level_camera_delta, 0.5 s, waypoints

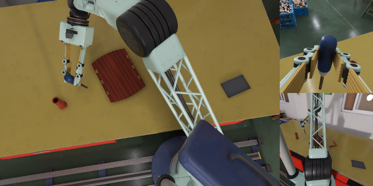R -314 938 363, -20 59 -78, -94 10 32, 35. Base. Camera 1235, -1 95 30, 100 1 0

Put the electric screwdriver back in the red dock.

R373469459488487514491 B500500500
